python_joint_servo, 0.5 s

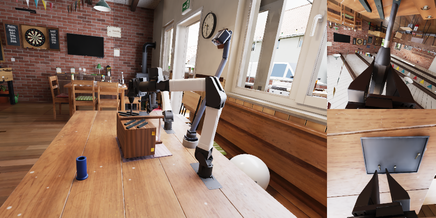R joints -83 28 91 59 90 90, 151 -690 27, 1 -4 -100, 12 -99 4, 22. L joints 49 -5 103 1 92 2, 381 -61 308, 67 -72 -17, 73 68 -3, 34. Camera 474 923 483, -28 -93 -24, -96 27 7
right.servo_j([-1.451, 0.495, 1.581, 1.028, 1.569, 1.565])
right.gripper.move(0.022)
left.servo_j([0.851, -0.082, 1.801, 0.018, 1.600, 0.033])
left.gripper.move(0.034)

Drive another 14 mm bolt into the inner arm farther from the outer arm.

left.servo_j([0.851, -0.119, 1.775, -0.074, 1.600, 0.033])
left.gripper.move(0.023)
